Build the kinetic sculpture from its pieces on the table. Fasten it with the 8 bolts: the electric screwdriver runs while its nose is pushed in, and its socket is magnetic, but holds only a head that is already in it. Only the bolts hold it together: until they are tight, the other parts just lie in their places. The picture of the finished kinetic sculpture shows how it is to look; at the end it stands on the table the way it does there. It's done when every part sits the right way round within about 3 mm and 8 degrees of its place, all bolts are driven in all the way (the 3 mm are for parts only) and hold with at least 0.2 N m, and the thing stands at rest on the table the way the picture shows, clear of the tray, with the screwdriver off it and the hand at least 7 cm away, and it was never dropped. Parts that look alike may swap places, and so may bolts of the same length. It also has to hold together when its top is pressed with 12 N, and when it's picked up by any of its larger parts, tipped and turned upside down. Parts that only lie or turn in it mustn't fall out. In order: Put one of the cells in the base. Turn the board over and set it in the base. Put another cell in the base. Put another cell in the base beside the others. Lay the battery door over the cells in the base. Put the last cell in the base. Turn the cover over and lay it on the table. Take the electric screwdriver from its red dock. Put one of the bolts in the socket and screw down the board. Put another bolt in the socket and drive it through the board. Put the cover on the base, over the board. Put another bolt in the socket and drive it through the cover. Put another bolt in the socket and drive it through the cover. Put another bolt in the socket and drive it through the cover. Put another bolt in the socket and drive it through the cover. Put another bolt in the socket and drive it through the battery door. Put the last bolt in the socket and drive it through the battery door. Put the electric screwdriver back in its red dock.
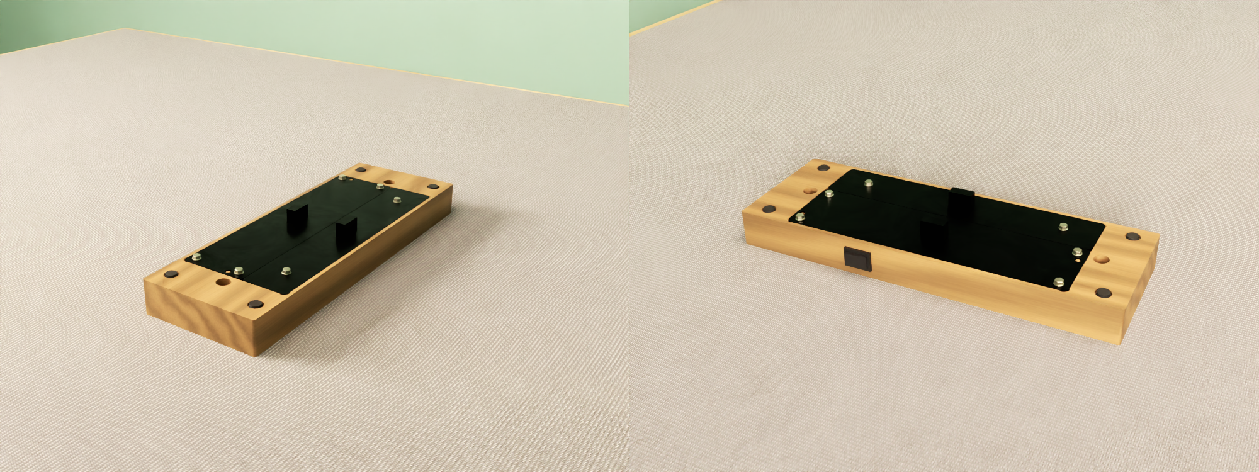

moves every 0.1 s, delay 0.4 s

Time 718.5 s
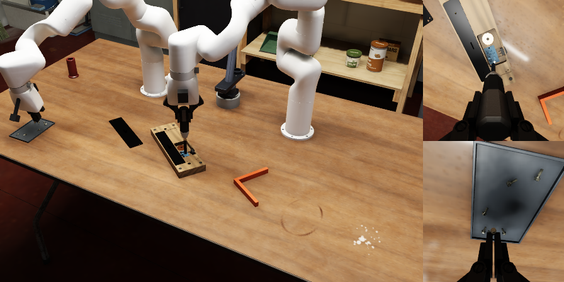C536 R333751634508597524404501527002e411641666 L477716581500600505600500507030e570624621

R551483483485482490500 L475471503512468506500
R550484484485483491500 L475473503513469505500
R551485484485483492500 L474473503514470505500
R551484483484482493500 L473473503515471505500
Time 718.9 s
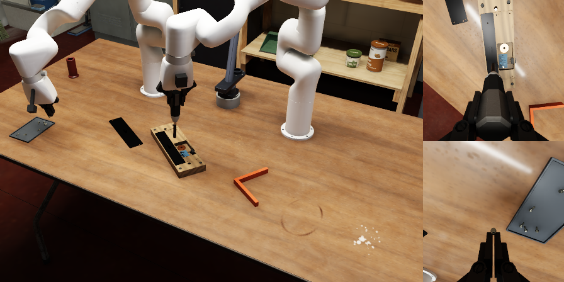C536 R351742629514598513401513507002e419632677 L470701583490599511592505539030e571624622

R551485484483482494500 L472477503515473503500
R552484484483483494500 L471481505514476502500
R553486484483483495500 L476490507509484502500
R552486483482483496500 L486502507
